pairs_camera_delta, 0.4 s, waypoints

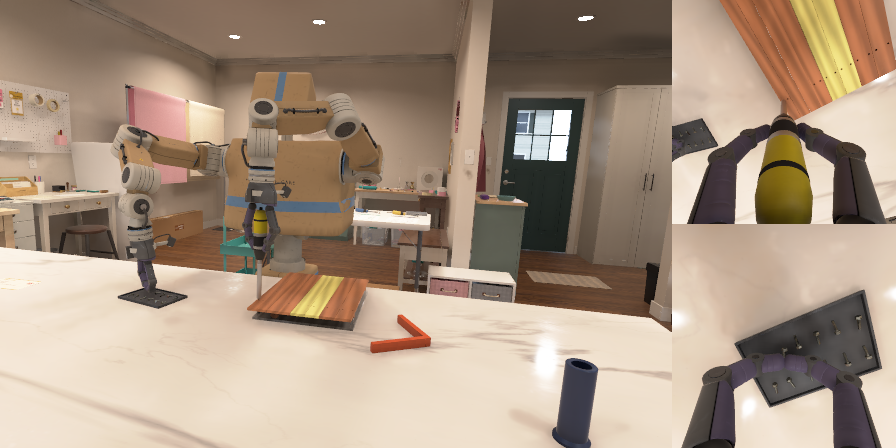R -503 182 1089, 4 97 22, 64 14 -75, 0, tips 0 -7 130, 0 7 130. L -179 49 948, -5 99 15, 78 13 -62, 25, tips 0 21 145, 0 -20 146. Base. Camera 378, 4 -99 -16

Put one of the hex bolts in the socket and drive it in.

R: position x=+0 y=+0 z=+0 thumb thumb_x=+0 thumb_y=+1 thumb_z=-1 index index_x=+0 index_y=-5 index_z=-3 | L: position x=+1 y=+5 z=+1 rotation rx=+0.1 ry=+0.0 rz=-0.1 grip=-15 thumb thumb_x=+0 thumb_y=-22 thumb_z=-9 index index_x=+0 index_y=+33 index_z=-16
